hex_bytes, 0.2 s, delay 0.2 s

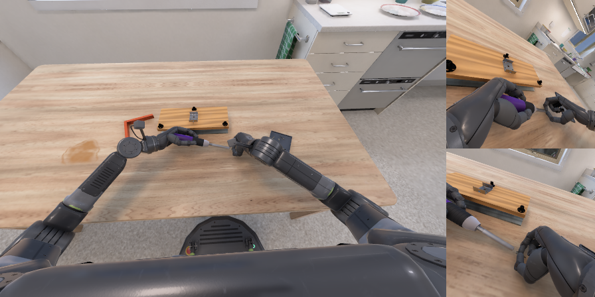R 48 554 339, -37 93 3, 3 -2 100, 0, tips 18 39 106, 20 52 108, 6 44 66, -10 42 59, -21 41 53. L -116 495 347, 94 33 -12, -5 -20 -98, 20, tips 23 -29 124, 23 -64 125, 5 -64 125, -10 -43 56, -22 -42 51. Base. Head -3 53. Camera 554, 0 85 53, 100 -1 0

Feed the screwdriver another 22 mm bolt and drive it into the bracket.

7F580D7FB80C8017E5FF38008008008008008008008008008008008008008008007D580882E800800800F09800800800800800800800800800800800800800800800800800800800800
